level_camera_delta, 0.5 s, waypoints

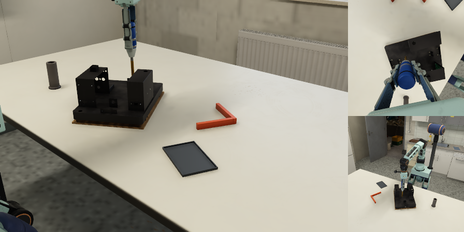R -145 291 1221, 1 100 1, -18 1 -98, 36. Base. Camera 514, 0 42 91, 100 0 0

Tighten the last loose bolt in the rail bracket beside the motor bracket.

R479501363499500500490 B500500500
